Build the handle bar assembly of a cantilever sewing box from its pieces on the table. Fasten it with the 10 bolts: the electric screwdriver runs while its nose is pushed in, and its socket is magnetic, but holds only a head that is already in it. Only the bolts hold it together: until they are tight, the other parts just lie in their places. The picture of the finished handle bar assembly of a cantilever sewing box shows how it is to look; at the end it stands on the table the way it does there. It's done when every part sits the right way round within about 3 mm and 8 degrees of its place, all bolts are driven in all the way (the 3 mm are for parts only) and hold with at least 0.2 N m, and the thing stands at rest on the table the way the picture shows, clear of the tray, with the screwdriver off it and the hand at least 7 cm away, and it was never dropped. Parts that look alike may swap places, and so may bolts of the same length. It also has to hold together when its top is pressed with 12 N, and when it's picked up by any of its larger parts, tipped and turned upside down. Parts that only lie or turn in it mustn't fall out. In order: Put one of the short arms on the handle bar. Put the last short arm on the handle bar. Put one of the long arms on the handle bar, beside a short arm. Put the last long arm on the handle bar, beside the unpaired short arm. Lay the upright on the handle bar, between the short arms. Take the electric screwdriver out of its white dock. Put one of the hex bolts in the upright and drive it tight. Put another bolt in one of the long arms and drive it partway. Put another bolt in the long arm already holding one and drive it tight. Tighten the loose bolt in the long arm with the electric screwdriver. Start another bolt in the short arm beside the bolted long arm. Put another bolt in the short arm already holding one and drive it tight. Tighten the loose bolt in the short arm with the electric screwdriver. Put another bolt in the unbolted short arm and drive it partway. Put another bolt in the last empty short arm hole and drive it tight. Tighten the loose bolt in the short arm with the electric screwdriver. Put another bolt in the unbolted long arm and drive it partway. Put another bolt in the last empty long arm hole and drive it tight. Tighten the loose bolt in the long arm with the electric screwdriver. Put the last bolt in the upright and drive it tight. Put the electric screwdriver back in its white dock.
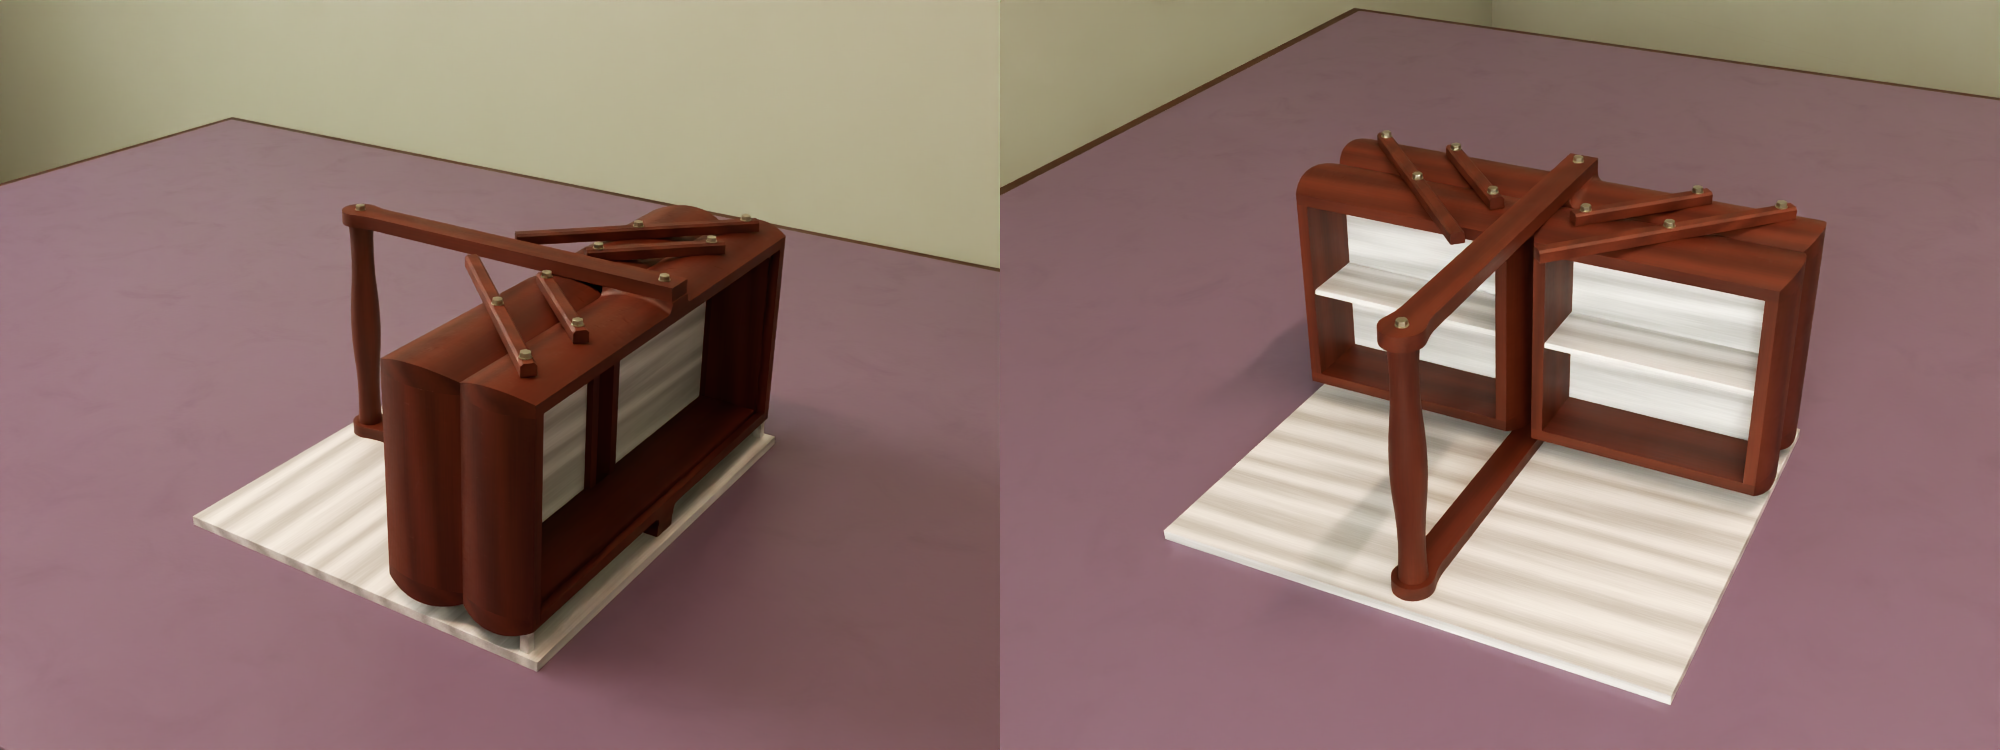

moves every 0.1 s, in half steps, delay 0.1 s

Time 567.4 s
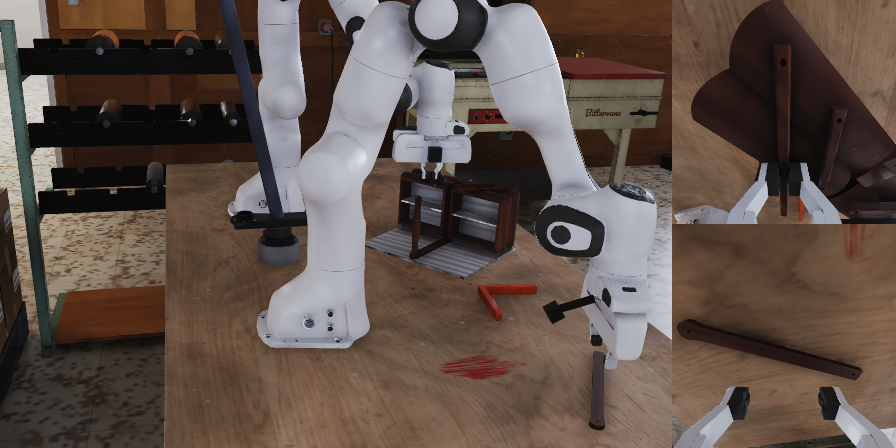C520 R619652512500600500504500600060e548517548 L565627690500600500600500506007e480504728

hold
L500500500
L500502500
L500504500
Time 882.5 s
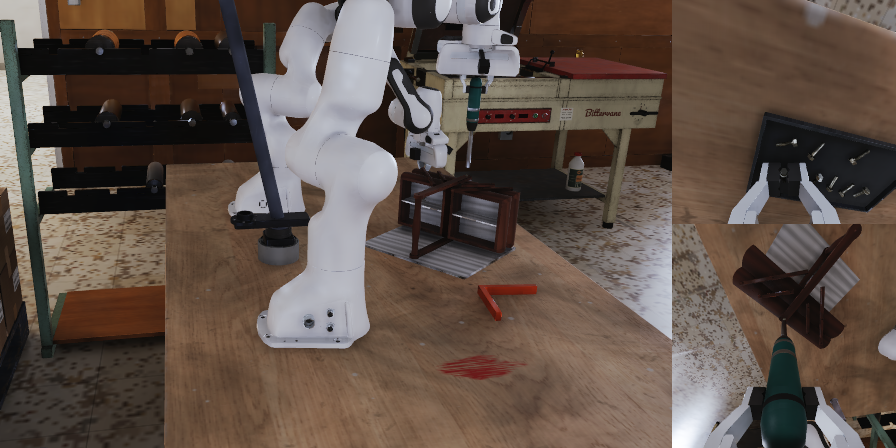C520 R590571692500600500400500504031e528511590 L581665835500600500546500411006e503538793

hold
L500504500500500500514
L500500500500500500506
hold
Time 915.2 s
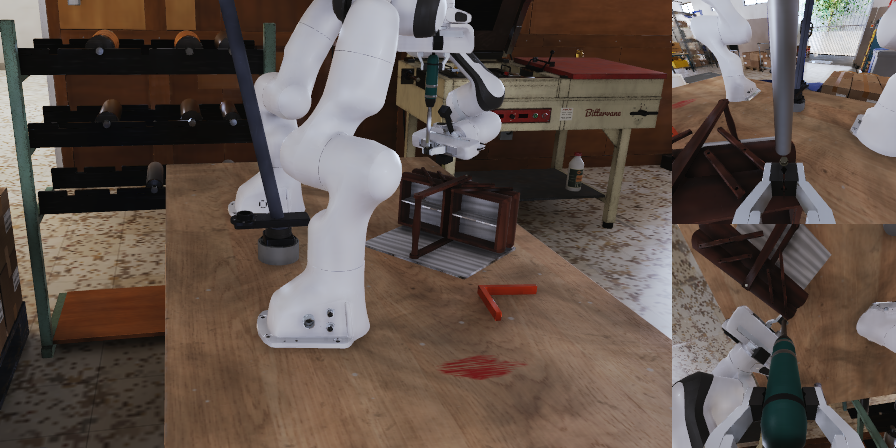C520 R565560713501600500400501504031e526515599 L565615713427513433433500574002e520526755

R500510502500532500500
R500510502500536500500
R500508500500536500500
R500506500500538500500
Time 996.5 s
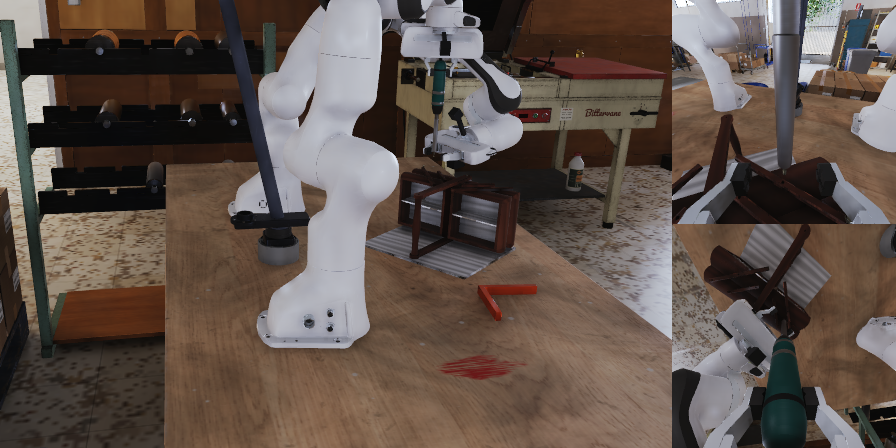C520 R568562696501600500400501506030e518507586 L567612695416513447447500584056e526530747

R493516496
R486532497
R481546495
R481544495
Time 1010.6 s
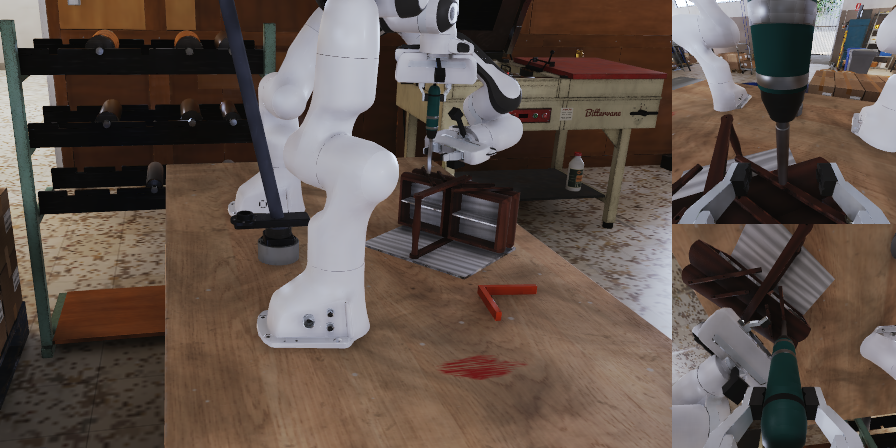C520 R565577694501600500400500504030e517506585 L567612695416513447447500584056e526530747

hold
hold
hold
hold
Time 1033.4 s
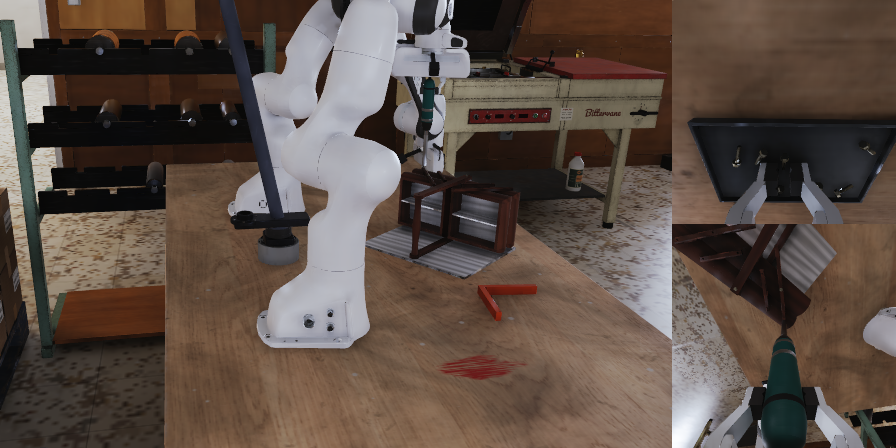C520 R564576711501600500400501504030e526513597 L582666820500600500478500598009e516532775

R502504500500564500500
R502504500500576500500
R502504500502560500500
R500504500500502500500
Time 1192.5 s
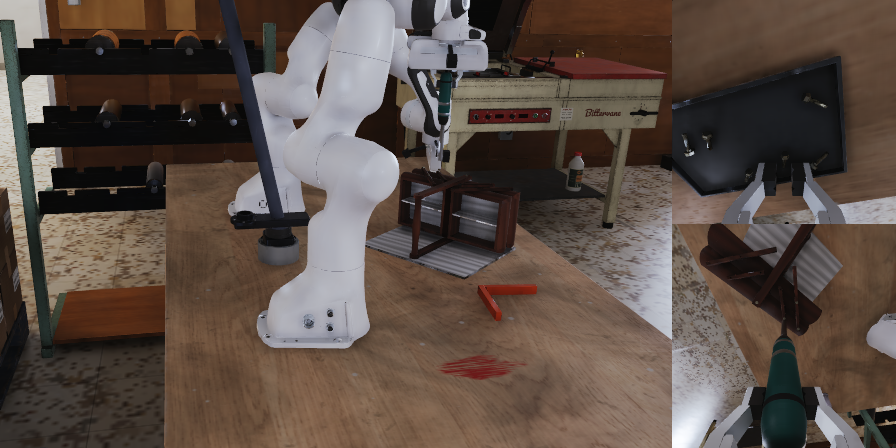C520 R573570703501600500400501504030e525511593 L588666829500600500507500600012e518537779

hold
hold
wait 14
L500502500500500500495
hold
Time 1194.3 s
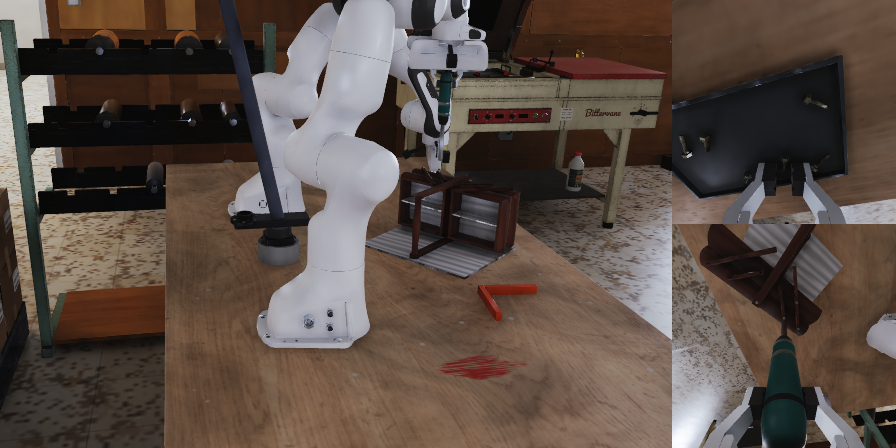C520 R573570703501600500400501504030e525511593 L588666829500600500507500600012e518537779

L498502500
L494500500
hold
L496500501
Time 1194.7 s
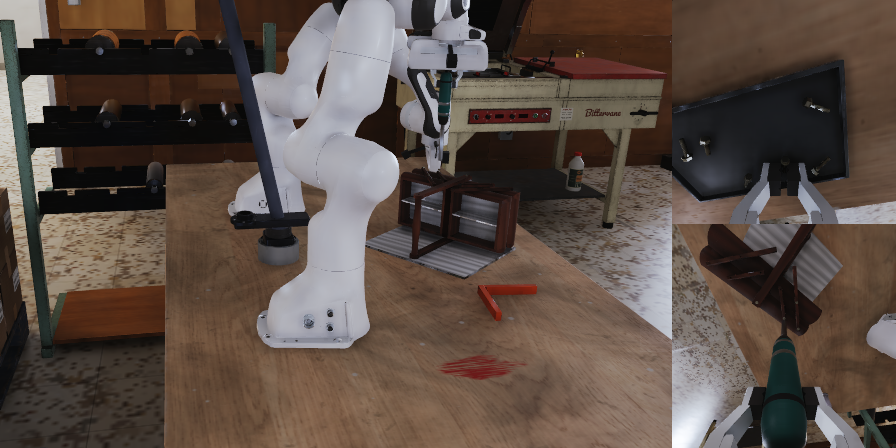C520 R573570703501600500400501504030e525511593 L587667829500600500507500600005e518537779

L500500500500500500495
hold
hold
hold
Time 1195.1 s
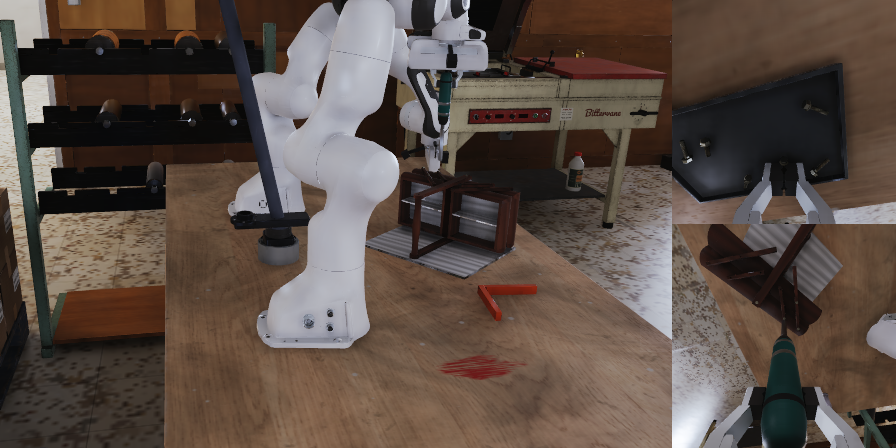C520 R573570703501600500400501504030e525511593 L587667829500600500507500600002e518537779

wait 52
R500494498 L500496500
R502486492 L498486500
R504468483 L499470498
R505448470 L499452489
R507430463 L498444467496496501500
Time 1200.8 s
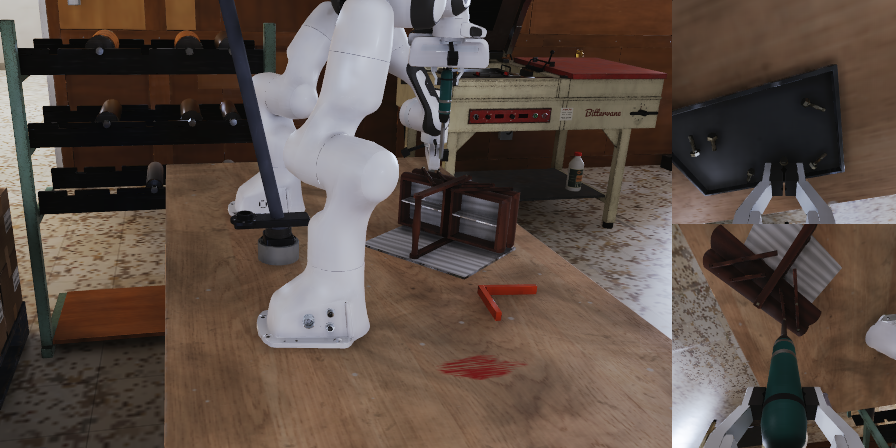C520 R573567702501600500400501504030e525511592 L586664829500600500507500600001e516535778

R508418459500498500500 L498448434490490506500
R510416459 L497458406483484510500
R508422461 L498464394478480515500
R506442467 L495466396472476520500
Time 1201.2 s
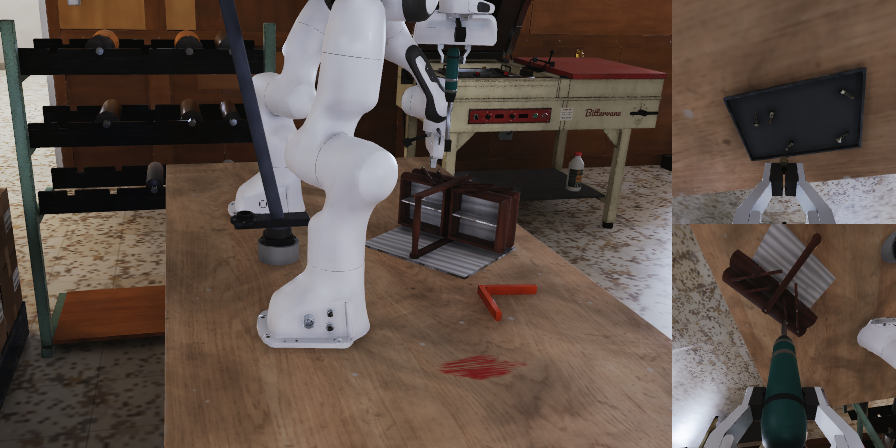C520 R575551693501600500400501503030e521508587 L586653817497600493500507600001e512526772

R503462478500500500500 L496464394469474523500
R501480488 L496462394469472525500
L498458394471474526500
L498458394472474528500
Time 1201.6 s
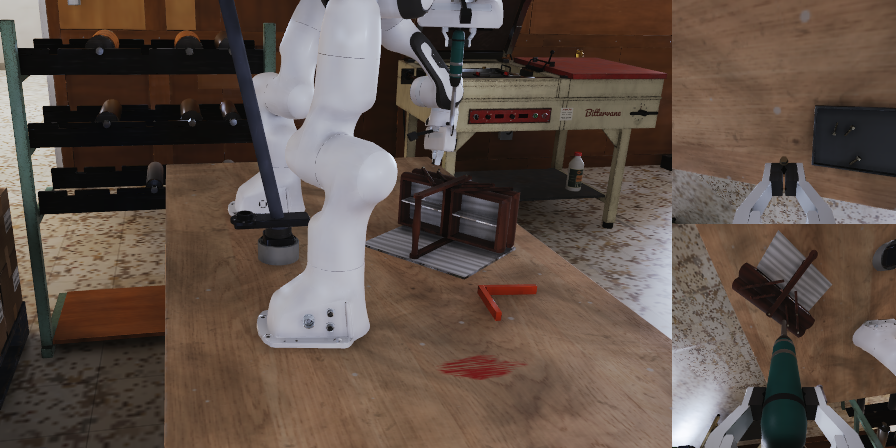C520 R576542688501600500400501504030e519507584 L585646795486595472478524595001e510522766

L497458396472474528500
R500498500 L495460398472476530500
L495460398473478532500
L495460396475478535500
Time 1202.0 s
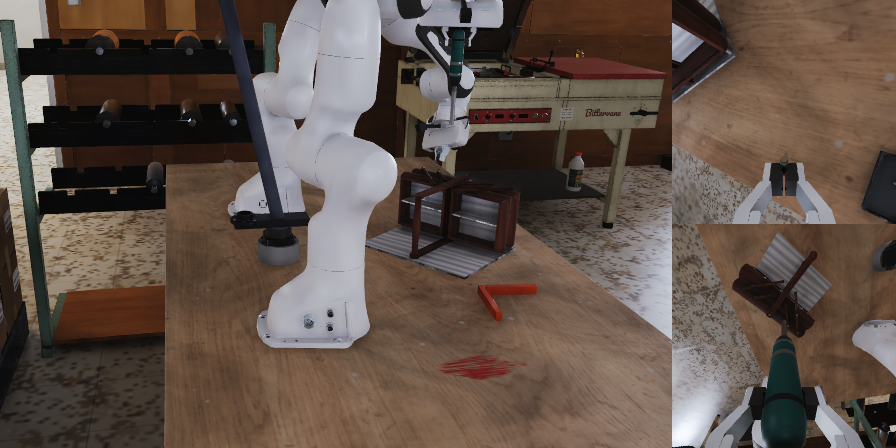C520 R576542688501600500400501504030e519507584 L584637773475584452455534583001e509520762

L495460396475478535500
L495460398475480535500
L495460396475482535500
L496462394476482537500
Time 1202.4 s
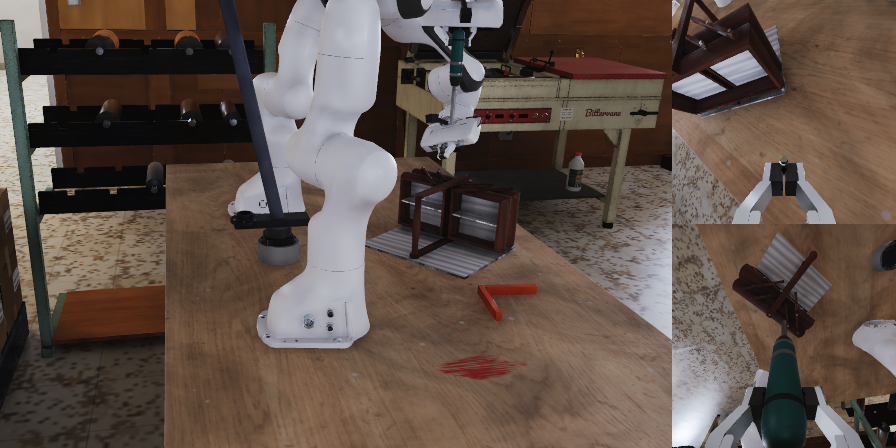C520 R576542688501600500400501504030e519507584 L583628751466567434435533568001e510519760

L498462394478484540500
L498460394478486540500
L497458396478488540500
L494458400478488540500
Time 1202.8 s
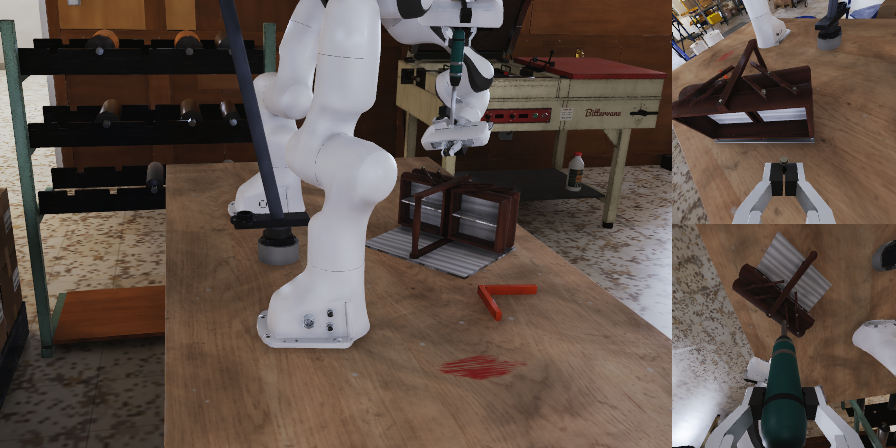C520 R576542688501600500400501504030e519507584 L582620729459545421419522555001e512520757

L494462400480490540500
L493466397481494536500
L489470396485496527500
L485482405491496518500
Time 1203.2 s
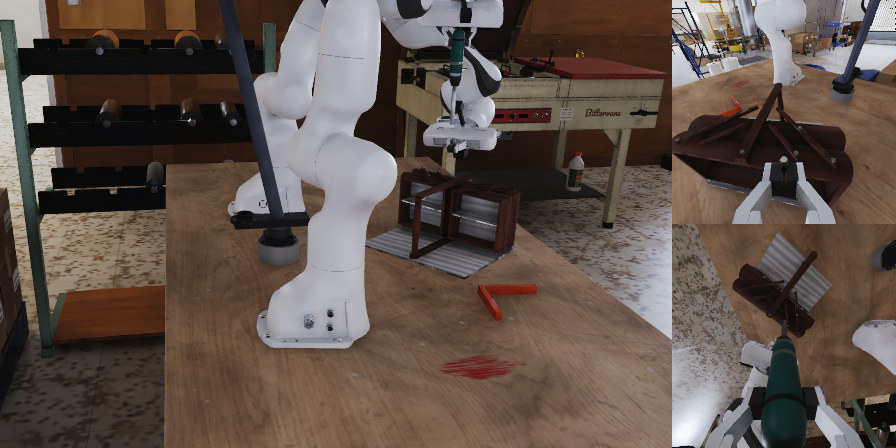C520 R576542688501600500400501504030e519507584 L581612708455522414412505548001e515522755

L479500420496498509500
L478516441
L485516461
L491510477
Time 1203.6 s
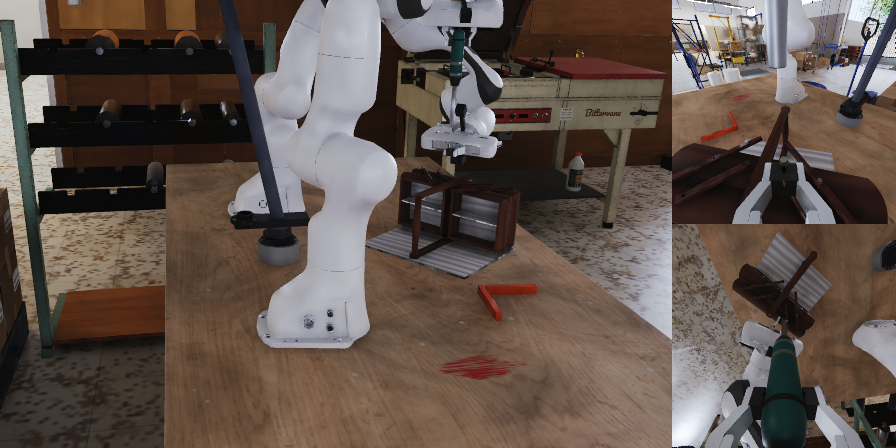C520 R576542688501600500400501504030e519507584 L577611691454514412411500547001e516521750

hold
hold
hold
hold
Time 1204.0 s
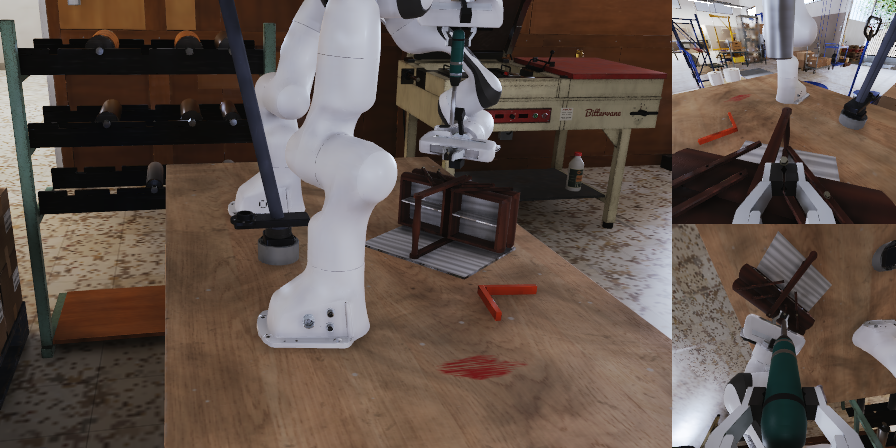C520 R576542688501600500400501504030e519507584 L576612688454514412411500546001e516521749

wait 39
R500502500
R500510500
R500522500
R500538500
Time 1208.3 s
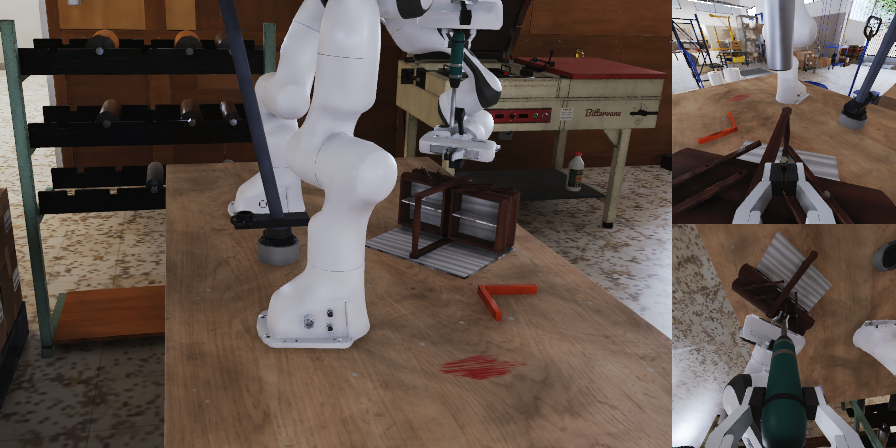C520 R576543688501600500400501504030e519507584 L576612688454514412411500546001e516521749

R500550500
R498552500
R498542500
R498528500
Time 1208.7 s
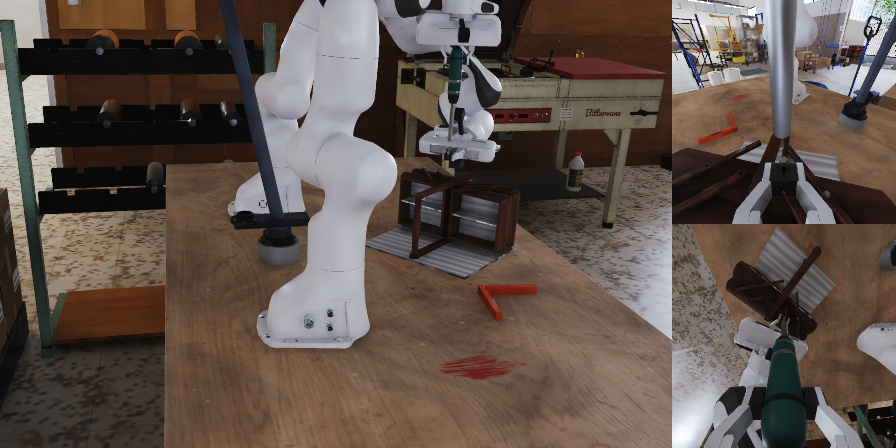C520 R576554688501600500400501504030e518506583 L576612688454514412411500546001e516521749

R500514500
R500504500
hold
hold
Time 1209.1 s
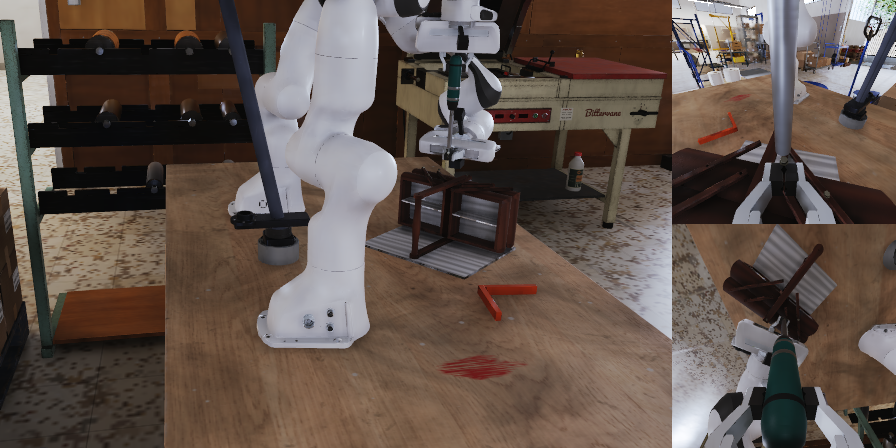C520 R576557688501600500400501504030e517506583 L576612688454514412411500546001e516521749

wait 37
R500500500500504500500
R500506500500518500500
R500510502500530500500
R500510502500536500500
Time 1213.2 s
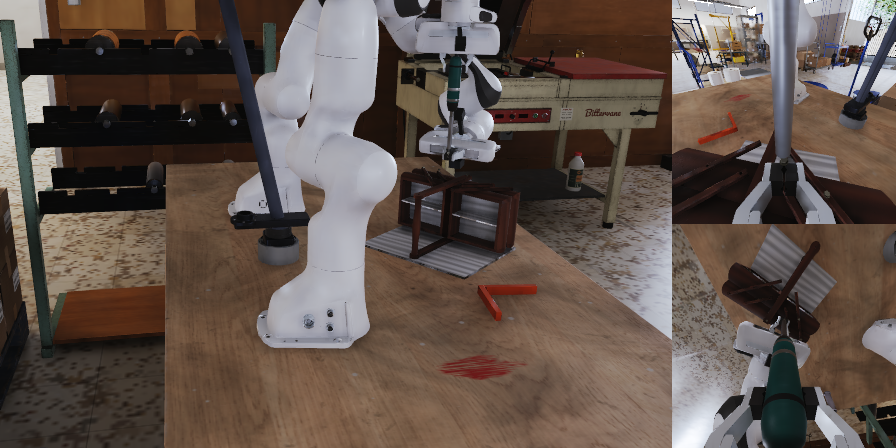C520 R576558688501600500401501512030e517506583 L576612688454514412411500546001e516521749

R500508500500536500500
R500506500500536500500
R500504500500534500500
R500504500500520500500
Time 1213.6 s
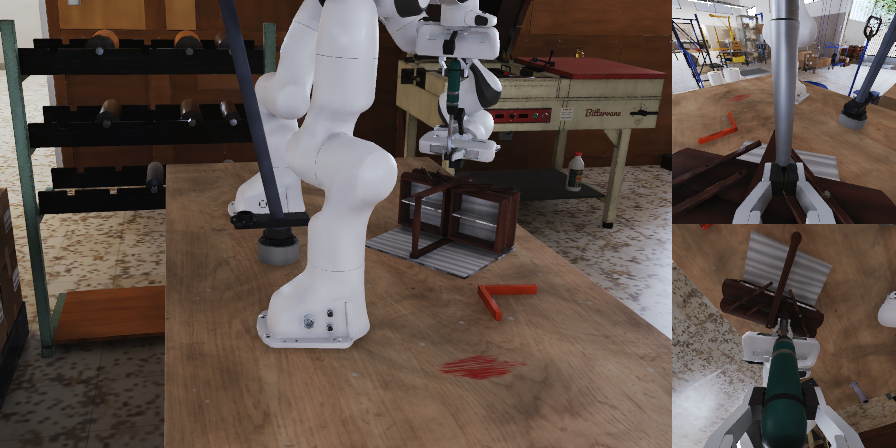C520 R576560688501600500407501536030e518506583 L576612688454514412411500546001e516521749

R500504500500514500500
R500504500500536500500
R500502500500560500500
R500502500500530500500
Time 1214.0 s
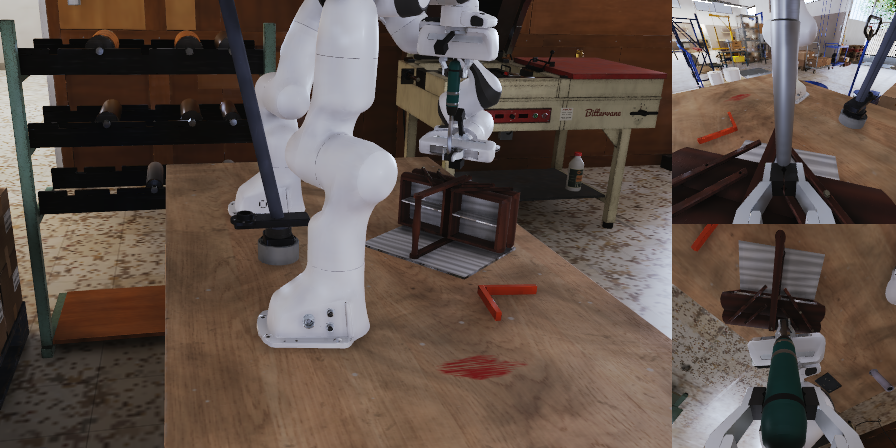C520 R576561688501600500419500559030e518506583 L576612688454514412411500546001e516521750

R500502502500470500500
R500502502500430500500
R500502500500422500500
R500502498502422500500
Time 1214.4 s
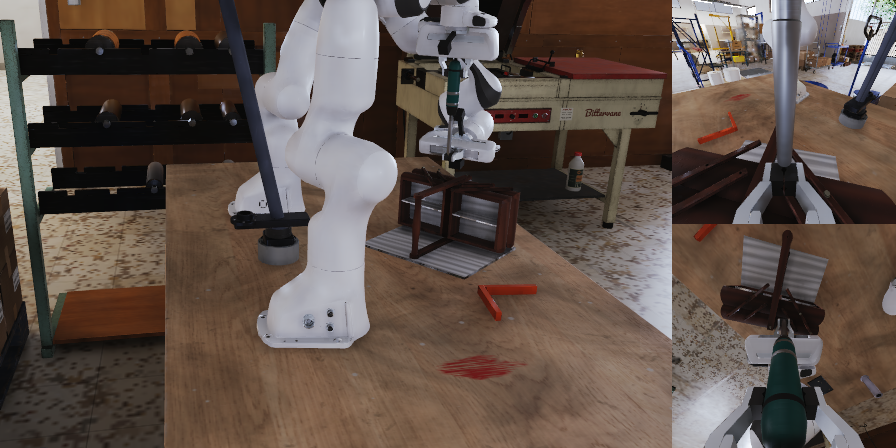C520 R576561689500600500408500539030e518506583 L576612688454514412411500546001e516521749

R500502498502422500500
R500502498500422500500
R500502500500426500500
R500502500500470500500
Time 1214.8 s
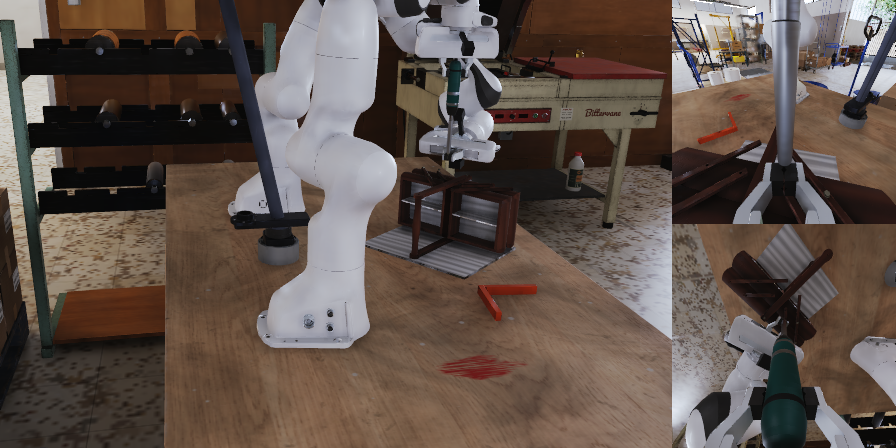C520 R576561688500600500401500489030e518506583 L576612688454514412411500546001e516521750

R500502500500530500500
R498502500500568500500
R500502500500578500500
R500502500500576500500
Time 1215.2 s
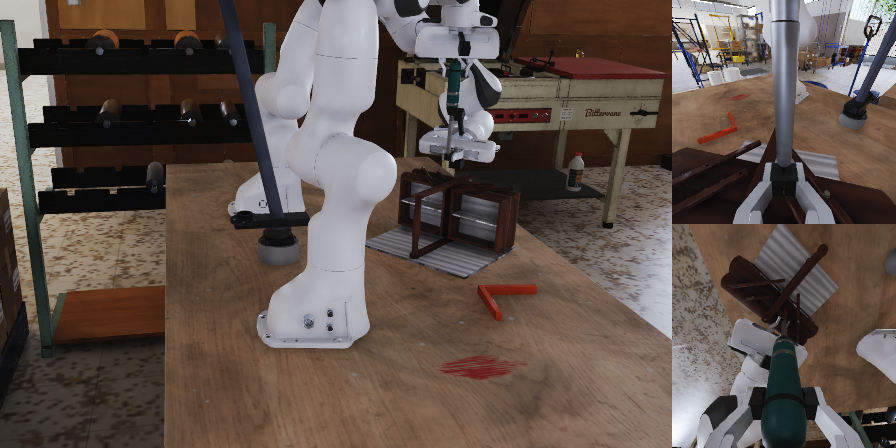C520 R576561688500600501400500506030e518506583 L576612688454514412411500546001e516521749

R500502500500576500500
R500502500500576500500
R500502502500576500500
R500502502500554500500
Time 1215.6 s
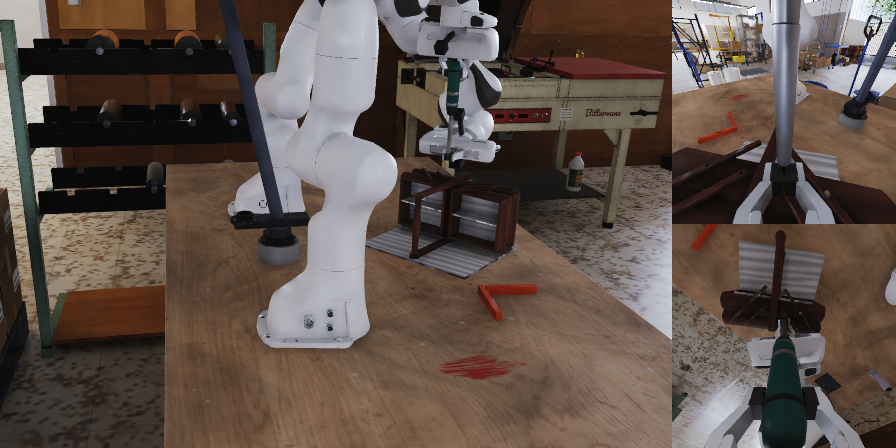C520 R576561688501600500420500559030e517506583 L576612688454514412411500546001e516521749

hold
R500504500502502500500
hold
hold
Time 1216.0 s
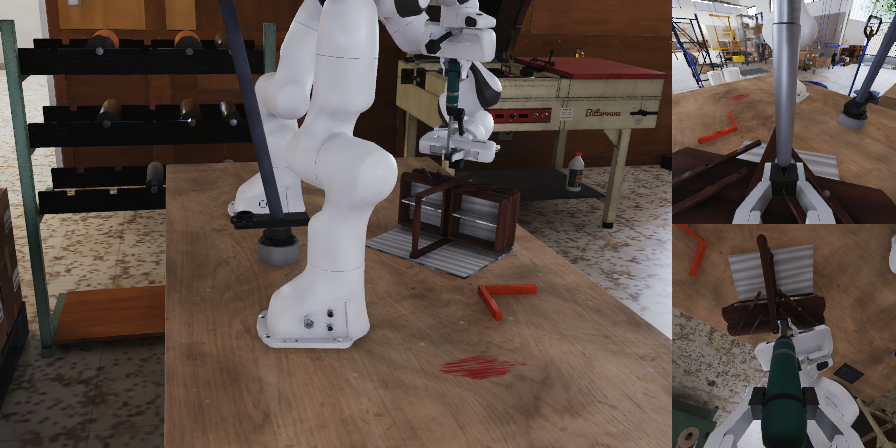C520 R576561688501600500431500572030e518506583 L576612688454514412411500546001e516521749

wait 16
L500498500500500500540
R500502502500480500500 L500498500500500500540
R500502500500448500500 L500498498500500500540
R500502500502428500500 L500500500500500502540
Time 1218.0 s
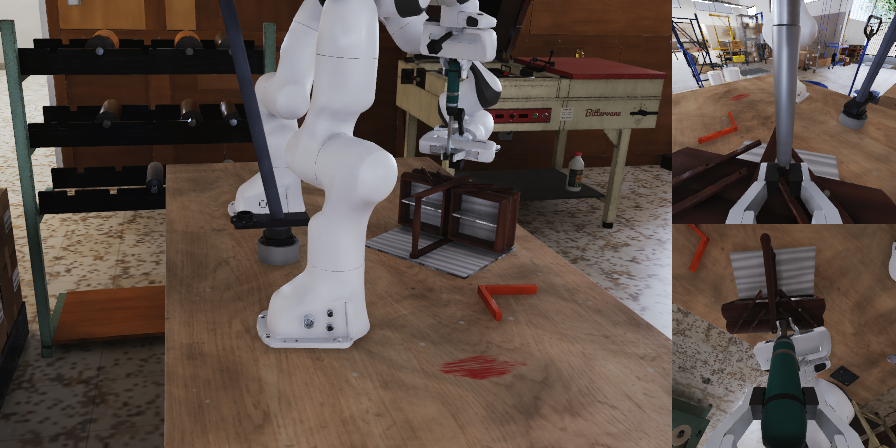C520 R576561688500600500424500565030e518506583 L576612688454514412411500546016e516521749

R500496500502424500500 L500502500500500502533
R500494500500424500500
R500496498500434500500 L500500500
R500498500500464500500
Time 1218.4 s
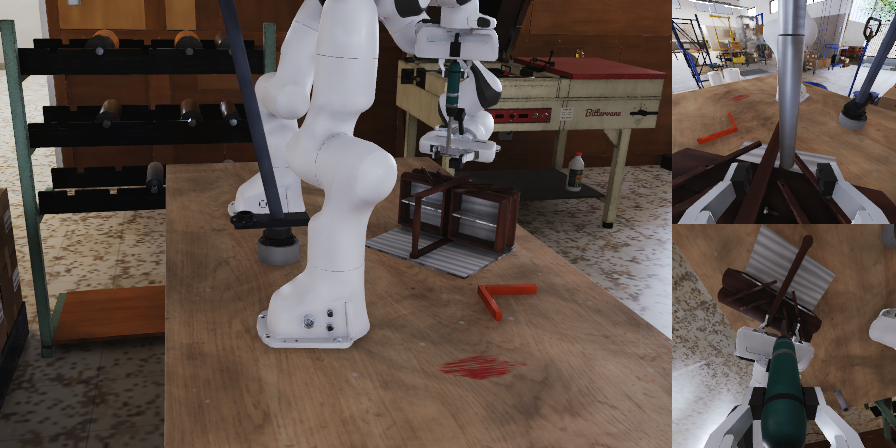C520 R576561688500600500401500514030e518506583 L576612688454514412411499546056e516521750

R500502500500490498500
R497512497
R494524492500500500500
R488540489
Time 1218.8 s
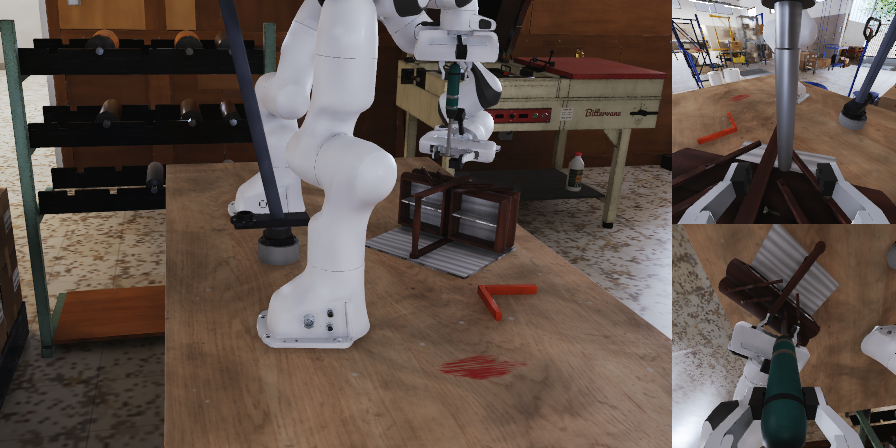C520 R575563688501600500400501504030e517506582 L576612688454514412411499546056e516521750

R486546488
R490536491
R493522494
hold
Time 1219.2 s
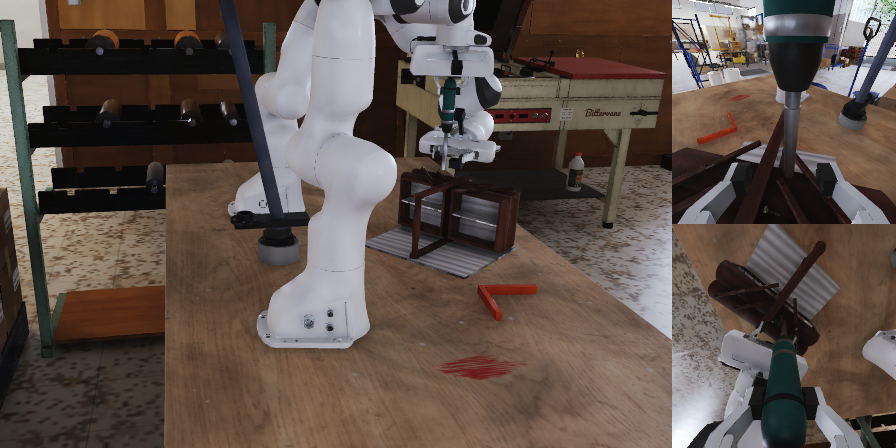C520 R573571686500600500400500504030e515505581 L576612688454514412411499546056e516521750

hold
hold
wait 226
R500496500
R500486500
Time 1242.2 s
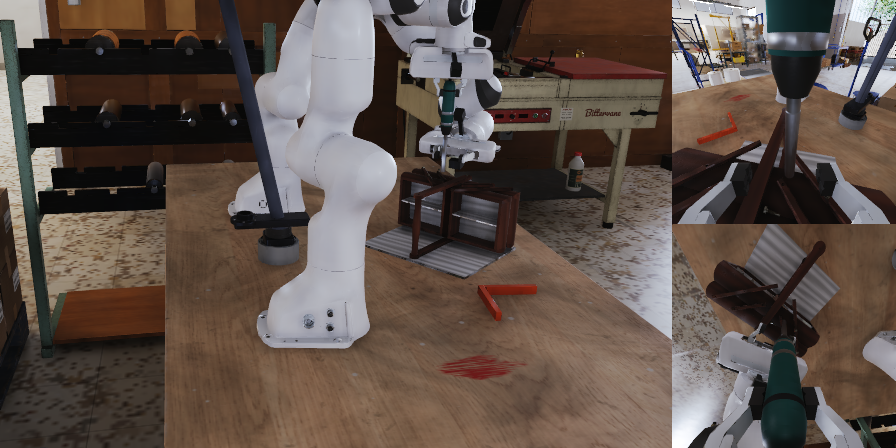C520 R573573686500600500400500504030e515505581 L576612688454514412411499546056e516521750

R500472500
R500448500
R502434490
R509428463
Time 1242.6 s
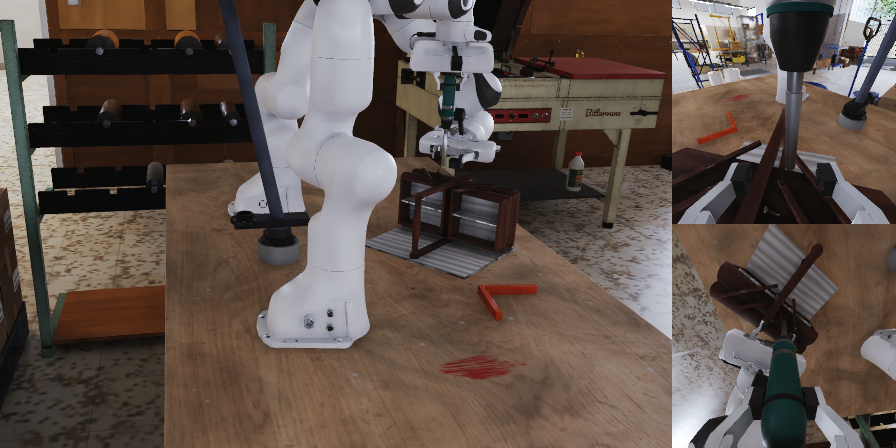C520 R573567686500600500400500504030e515505580 L576612688454514412411499546056e516521750

R517442434
R522468413
R524494403
R527502393
